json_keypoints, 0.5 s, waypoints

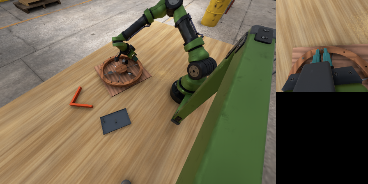R 417 -31 53, -8 -56 -82, -98 20 -4, 13. Camera 23 444 534, 34 -44 -83, -79 -61 0
{"arm": {"points": [426.8, 36.2, 151.7, 433.1, -34.8, 53.7, 400.7, -28.0, 52.3]}}

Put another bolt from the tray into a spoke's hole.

{"arm": {"points": [407.3, 67.8, 182.9, 420.5, -1.8, 84.2, 382.5, -2.4, 86.9]}}
